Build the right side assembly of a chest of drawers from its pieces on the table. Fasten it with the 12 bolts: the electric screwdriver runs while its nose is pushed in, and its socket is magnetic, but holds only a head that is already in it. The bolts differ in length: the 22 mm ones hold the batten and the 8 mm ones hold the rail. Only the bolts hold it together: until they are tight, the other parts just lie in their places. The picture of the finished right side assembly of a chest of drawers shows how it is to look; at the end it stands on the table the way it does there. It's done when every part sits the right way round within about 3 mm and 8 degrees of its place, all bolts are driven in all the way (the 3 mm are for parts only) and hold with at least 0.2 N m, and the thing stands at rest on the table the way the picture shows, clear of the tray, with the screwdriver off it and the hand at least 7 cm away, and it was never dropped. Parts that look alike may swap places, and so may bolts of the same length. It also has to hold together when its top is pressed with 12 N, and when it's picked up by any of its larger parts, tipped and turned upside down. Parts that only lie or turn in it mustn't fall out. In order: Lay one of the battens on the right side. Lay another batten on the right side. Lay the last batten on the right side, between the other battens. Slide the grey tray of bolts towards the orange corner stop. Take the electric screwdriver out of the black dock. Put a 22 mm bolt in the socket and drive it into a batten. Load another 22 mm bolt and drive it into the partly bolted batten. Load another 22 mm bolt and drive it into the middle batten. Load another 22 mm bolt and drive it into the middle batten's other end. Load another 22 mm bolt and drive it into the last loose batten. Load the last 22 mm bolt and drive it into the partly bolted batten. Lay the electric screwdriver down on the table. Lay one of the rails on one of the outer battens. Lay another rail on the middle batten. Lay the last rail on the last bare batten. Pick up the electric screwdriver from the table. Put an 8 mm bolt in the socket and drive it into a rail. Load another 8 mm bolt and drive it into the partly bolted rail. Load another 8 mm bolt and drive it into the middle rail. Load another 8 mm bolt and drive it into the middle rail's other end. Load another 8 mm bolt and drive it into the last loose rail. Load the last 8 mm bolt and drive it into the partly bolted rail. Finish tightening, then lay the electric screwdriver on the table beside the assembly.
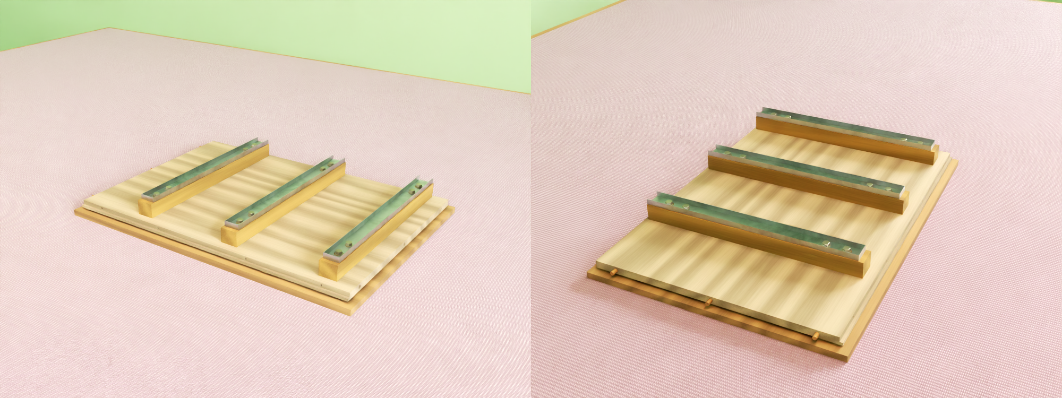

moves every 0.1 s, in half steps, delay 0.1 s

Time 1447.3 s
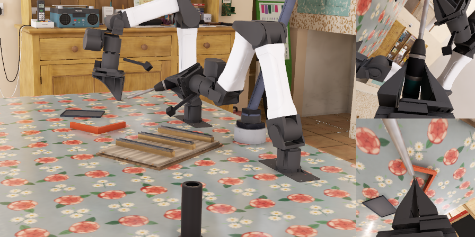C513 R452597723492598484491484402001 L496574725447483583470412463034

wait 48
R512496498
R520492500
R526490500
R530490500
R528488501
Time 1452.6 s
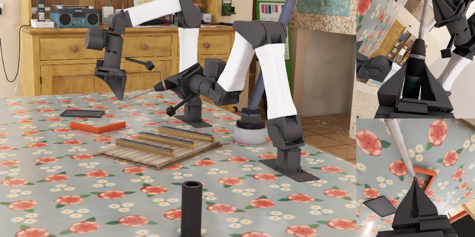C513 R454596723492598484492483402001 L496574725447483583470412463034

R523488501
R518488503
R517490505
R516492504
R516492504
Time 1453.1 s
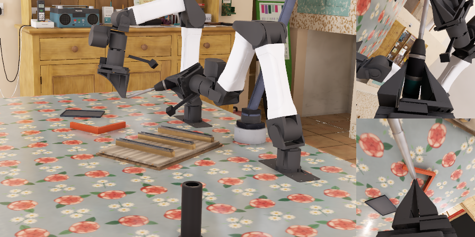C513 R456594723490598484492483402001 L496574725447482583471412463034

R516490503501502494500
R516488503
hold
hold
hold
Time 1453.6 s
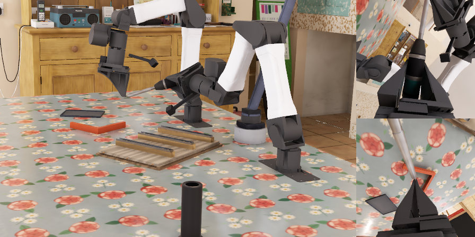C513 R456593724490598484492483402001 L496573725447482583472412462034

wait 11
R519496502500502489500 L498474495508496506500
R533496503506496476500 L490482487505490504500
R548496505511492459500 L481492479504484502500
R551498507516488446500 L480494476502484501500
R551496507516488442500 L481494479
R551494509500494450500 L483490480504486502500
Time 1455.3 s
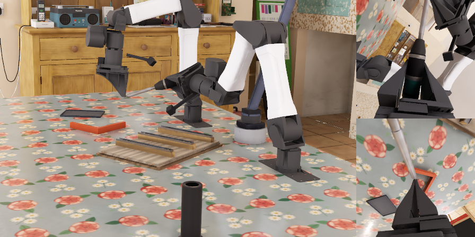C513 R456594723498599487493487401001 L495573724446482582472412462034

R549488508481502464500
R546486504463510474500
R544486499452514480500
R538484492446514484500
R533484488443514487500
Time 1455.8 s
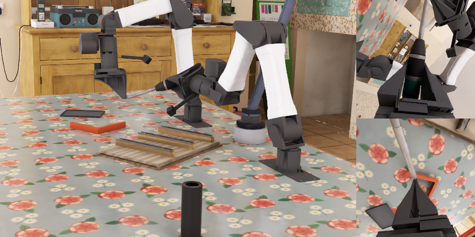C513 R457595724511597478487480403001 L496574725447483583471412463034

R530482487444512489500
R527480488449510491500
R527480488461506490500
hold
hold
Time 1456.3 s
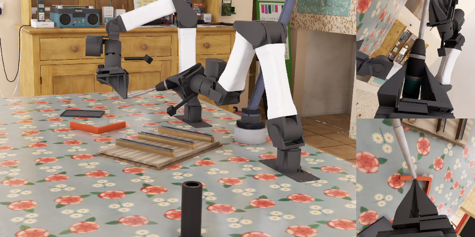C513 R457595724505587451478453414001 L496574725447483583471412463034

R530484491488498488500
R530484491
hold
hold
hold
hold
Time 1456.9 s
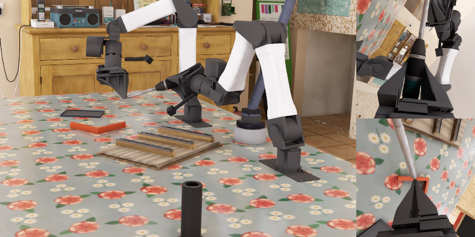C513 R457595723504585447479449417001 L496574725447483583471412463034

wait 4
R533486494491500485500
R534484493482504486500 L479486478
R534484493469508485500
R533484490456512486500
R529484488446516488500
R524482489443516491500
R521480487444514494500
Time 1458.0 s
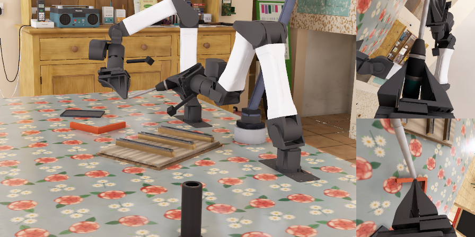C513 R457595724500577436473438426001 L496574725447483583470412463034

R521478485455508494500 L476484475
R521478485467504495500
hold
hold
hold
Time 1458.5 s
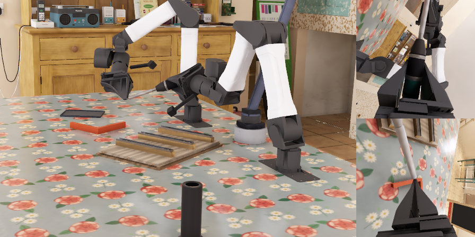C513 R457595724493562422470424442001 L496575725447483583470412463034

hold
hold
hold
hold
hold
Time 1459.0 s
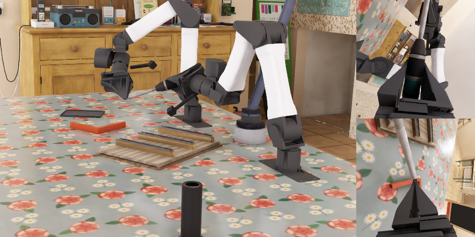C513 R457595723493561421471423443001 L496574725447483583470412463034

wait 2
R523484492488500486500
R521484492479504487500
R520486493467510486500
R517484492453516487500
R513482490444518489500
R508478491440518492500
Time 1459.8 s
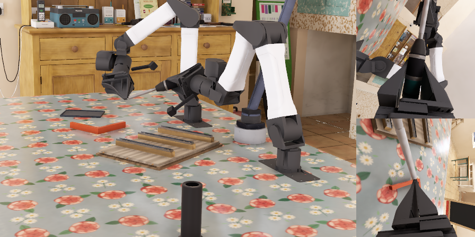C513 R457595724490554417468419451001 L496575725447483583470412463034

R507474490441516495500
R507472490452512495500
hold
hold
hold
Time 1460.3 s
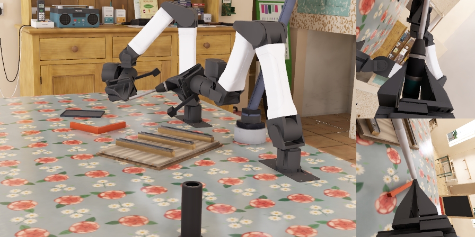C513 R457596724481534408465410474001 L496575725447484583469412464034

hold
hold
hold
hold
hold
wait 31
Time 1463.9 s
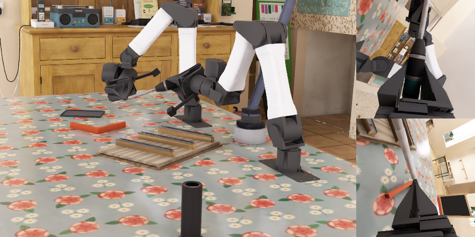C513 R456595723480531407466409477001 L496575725447484583470412463034

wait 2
R511480494487498490500 L481480479507486505500
R506488496492500494500 L489472485508492508500
R499494497496500498525 L497464492511498511500
R498494499 L501464494
R496496498
hold
R497496501499500502500
R501498509501500503500 L498464495
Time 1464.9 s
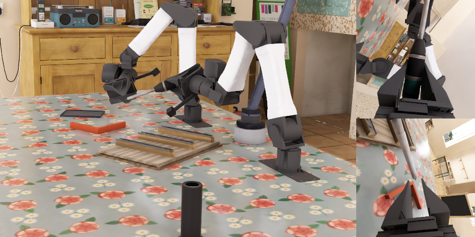C513 R456595723480531407465409477026 L496575724446484583470412463034

R504498517504500502500 L498466495
R508496523506496502500 L498466495
R510490524509490504500
R508482512513480505500 L497462497511498505500
R507474494514470508500 L494460499513498499500
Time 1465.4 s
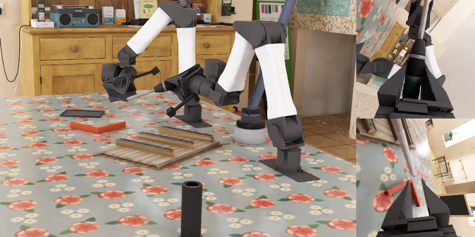C513 R455594726479531407468408476026 L495575724446484583470412463034

R508470477516464509500 L486462503514498488500
R510470465518460510500 L478462506515498476500
R515476459520458509500 L472468505515496465500
R521488457524460506500 L468474504514496456500
R530502456529462504500 L470482500513494449500
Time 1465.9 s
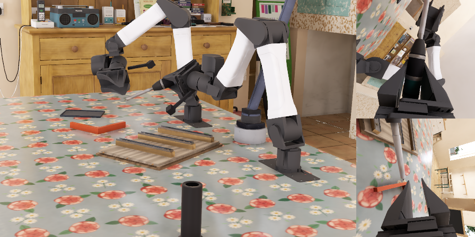C513 R454588722495538408482409464026 L493572725444486582463416461034

R537512459532464501500 L474486495513492445500
R539522460536466502500 L478486491512492442500
R538524462537466505503 L482486486512490442500
R535528465538466508500 L487484479512488442500
R532530466537468509492 L491482475513486443500
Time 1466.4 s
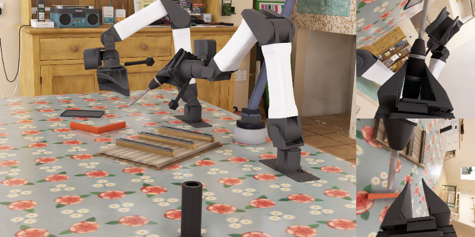C513 R460588712516552416497415447029 L488569725439500579441433455034

R532534466535466510500 L497480471513484443500
R535538465530466511494 L503478467513482443500
R537548459528462512500 L509476463513480443500
R538554456523460512494 L514476456513478443500
R538558451521458513500 L519474450515476443500
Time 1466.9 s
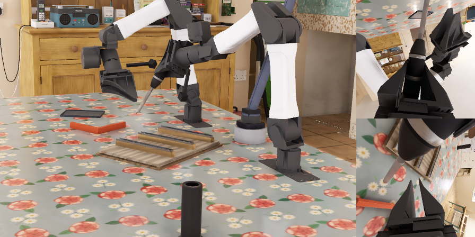C513 R467593704531566431516425435015 L487566720436517575426458447034

R539556449518458514500 L522472442515474443500
R538556451518458514500 L528470440515474445500
R538554456515460515491 L532472440514474447500
R534558467513466514500 L533486447511478455500
R529560478510472513500 L529502458509482463500
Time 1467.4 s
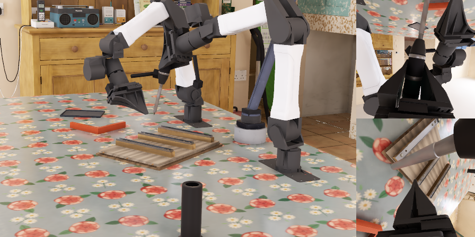C513 R476602694544574449538434435000 L490560711435533568425486435034

R518562488507480509500 L514512471508490475500
R508560492 L500510485510494491500
R499550497 L491504496
R494540498 L488496503
hold
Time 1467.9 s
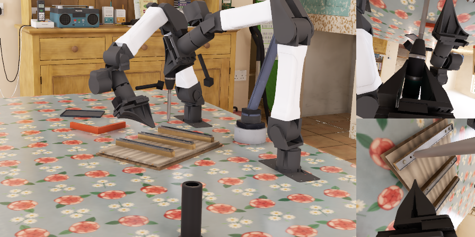C513 R482611691548578459547438437000 L493566703437546562429498429034

hold
hold
hold
hold
hold
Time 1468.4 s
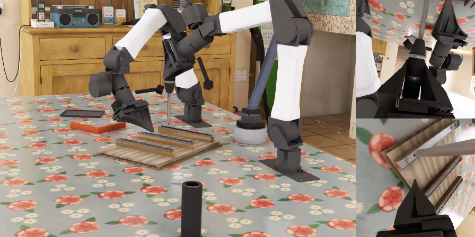C513 R481614690547578458548438438000 L493567703437545563429499429034

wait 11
R497506501
hold
hold
hold
hold
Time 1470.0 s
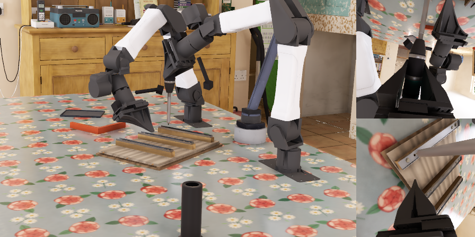C513 R481614690547578458548438438000 L493567703437545563429499429034

hold
hold
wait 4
L488470512
L490474509
L491476505
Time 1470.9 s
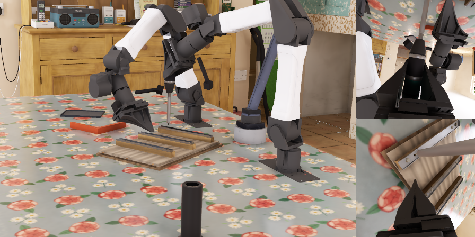C513 R481614690547578458548438438000 L493567703437545563429499429034

L494478504
hold
L492470509
L488466512
hold
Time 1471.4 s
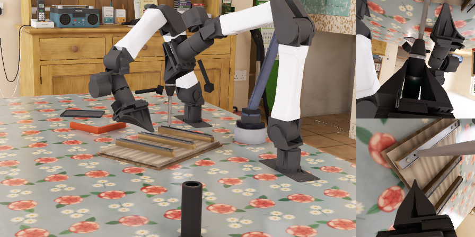C513 R481614690547578458548438438000 L493569701437546562429499429034

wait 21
L489466515
L487470514
L487474514
L487476514
L487478514
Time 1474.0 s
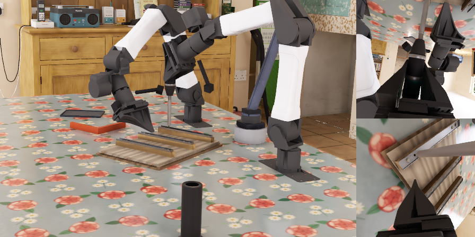C513 R481614690547578458548438438000 L493569701437545563429499429034

L487476514
L487474514
L488476512
L487476514
L487474514
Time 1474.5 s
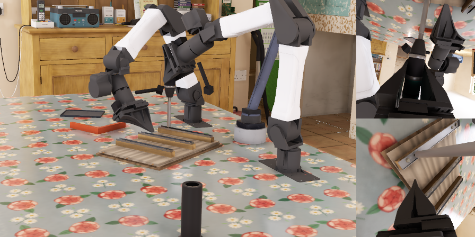C513 R481614690547578458548438438000 L493571701437545563429499429034

hold
hold
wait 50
L488470512511502509500
L488472512510502507500
L488476512508500506500
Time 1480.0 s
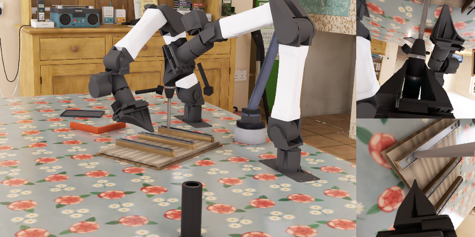C513 R481614690547578459548438438000 L493571701437545563429500429034

L490478513507500503500
L491480511
hold
L492482509507500503500
hold
hold
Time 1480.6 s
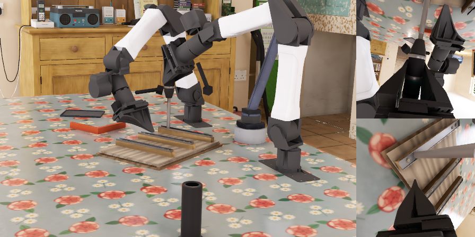C513 R481614690547578459548438438000 L492571702437546563429500429034

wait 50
R497508501
R497510501 L494486508507500503500
R497512501 L498498504503500499500
R495516502 L503510499500500496500
R491518505502498505500 L506520496497500492500
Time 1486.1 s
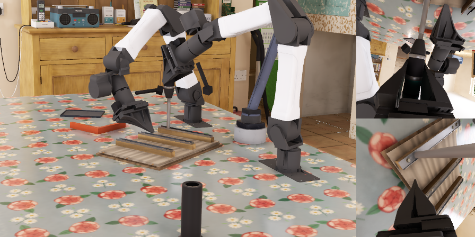C513 R481615690547578459548438438000 L492571702437546563429500429034

R489520506505496509500 L508528492493500491500
R485522509505496513500 L508530491
R483524510507496514500 L510532491491500490500
hold
hold
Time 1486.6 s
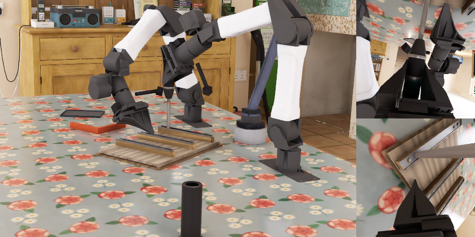C513 R481616690546578459549439438000 L492572702438547563429501430034

hold
hold
hold
L508528491
hold
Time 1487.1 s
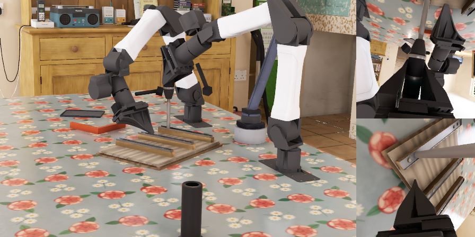C513 R481616690546579459549439438000 L492573702438547563429501430034

hold
L510524491
hold
hold
L510524491
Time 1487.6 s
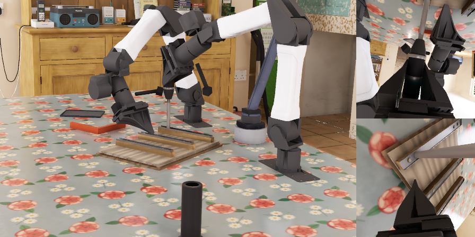C513 R481616690546579459549439438000 L492573702438547563429501430034

hold
hold
L510526491
L510528491
L512528492
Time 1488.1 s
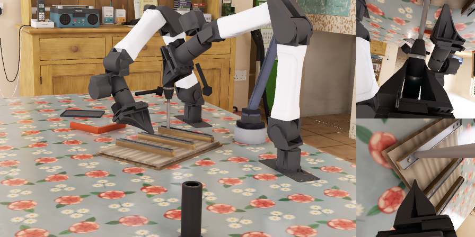C513 R481616690546579459549439438000 L492573702438547563429501430034

L511528494
hold
L507530494
hold
hold
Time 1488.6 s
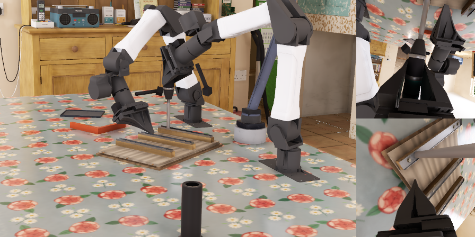C513 R481616690546579459549439438000 L493573702438548563429501430034

hold
hold
hold
L508526492
hold
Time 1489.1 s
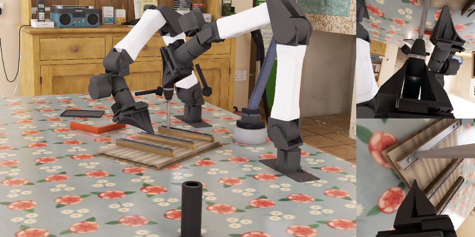C513 R481616690546579459549439438000 L493574702439548563429501430034

L508528492
hold
hold
hold
hold
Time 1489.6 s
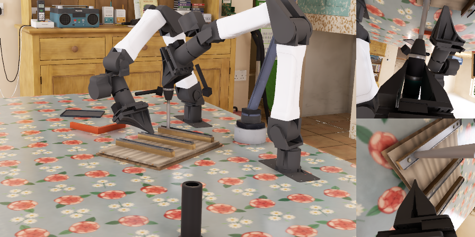C513 R481616690546579459549439438000 L493574702439548563429501430034

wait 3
L509524495
L509524493
hold
L510526491
L510526491491502492500
L511528489
L512530488
L514532488489502489500
L515534491
hold
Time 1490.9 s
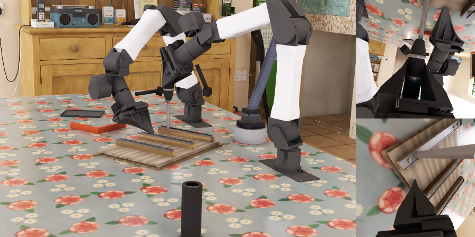C513 R481616690546579459549439438000 L492574702438548562430501429034

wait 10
L514530488
L514526488
L509508493495502496500
L504484502503502503500
L499462508509502510500
L493446517513502514500
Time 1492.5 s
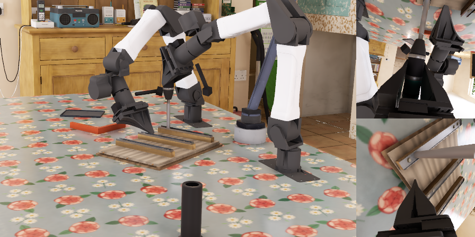C513 R481616690546578459549439438000 L492573702438547562430501429034

L490440519515502515500
L490438518
L490440518
L489448515
L492458514511500509500
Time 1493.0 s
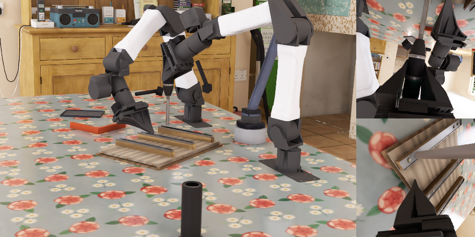C513 R481616690546578459549439438000 L492569703437544563429501429034

L493464512
hold
L493472510508500506500
hold
hold
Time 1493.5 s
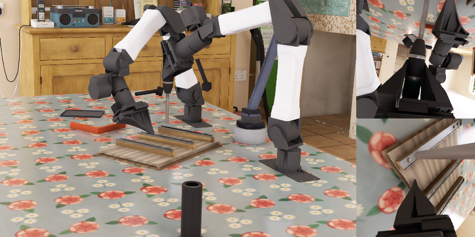C513 R481616690546578459549439438000 L492567703437544564429501429034

hold
hold
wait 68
R489514506503496508500 L496484505507500505500
R497506503500498504500 L497492501504500502500
R497494501499498502500 L495484502506500502500
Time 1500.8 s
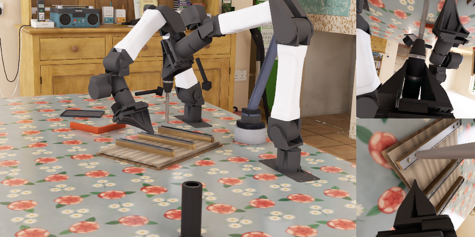C513 R481616690546578459549439438000 L492567703437544564429501429034

R497484503501500503500 L490468504508498506500
R492472503502504501500 L476454501509494508500
R488462503506508496500 L460444492509490508500
R480468502511516489500 L440448472509482508500
R469476502519524482500 L424462453507476505500
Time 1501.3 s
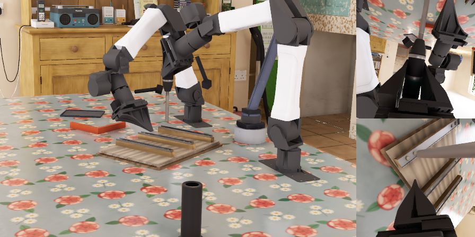C513 R480613690546578458548438438000 L490565702436544563430501428034

R464492502525532478500 L415476434505472504500
R461504499530538476500 L408480420503468503500
R466508492534540477500 L408482411503466503500
R471510481535540480500 L410482410503466503500
R476508470536542483500 L413484404504466506500
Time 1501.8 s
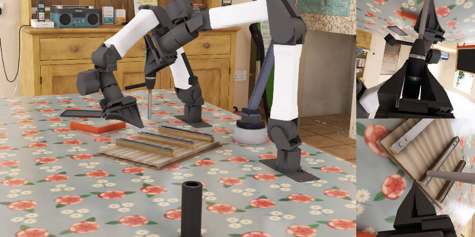C513 R472611689546578458531441425000 L476563689426544551443500418034

R476506459536544483500 L413486402504466506500
R479494443532546481500 L419482405503468508500
R483482423529544478500 L423476415506472511500
R488478417523542477500 L439482433505480513500
R494484421519536476500 L457492453
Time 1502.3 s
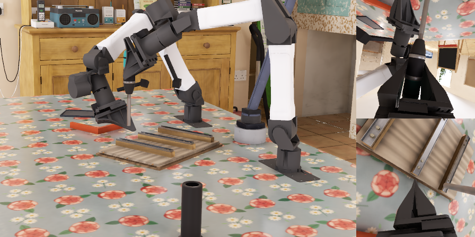C513 R467611680545580461508453412000 L462564670418545535461500408034

R501502442514530478500 L471496472
R506518461 L477494488
R508526477505514487500 L480488496
R504526486 L480480502
R501520492
